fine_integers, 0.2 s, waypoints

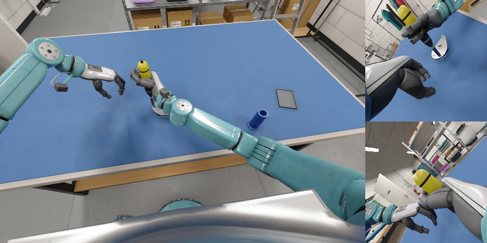R 573 120 948, 24 97 9, 97 -24 1, 0, tips 36 65 102, 19 36 70, 5 36 69. L 591 201 863, 0 -1 -100, -35 94 -1, 30, tips 15 -25 125, 21 -69 125, 4 -70 125. Base. Head -8 58. Camera 156 -10 1296, 52 -7 -85, -14 -99 0
57269,11975,94780,-13101,-10302,-14399,0,3554,6534,10182,1950,3639,7015,525,3586,6870,59056,20142,86318,5588,-30914,127,2971,1498,-2467,12450,2088,-6909,12512,370,-6968,12528,0,0,0,-1407,10135

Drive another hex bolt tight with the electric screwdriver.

57811,11492,97301,-13024,-10180,-14457,0,3396,7104,9745,2250,4639,5415,590,4566,5662,59080,20108,86295,5586,-30909,124,2992,1511,-2445,12453,2085,-6912,12510,373,-6972,12524,17,-4,0,-1403,10133
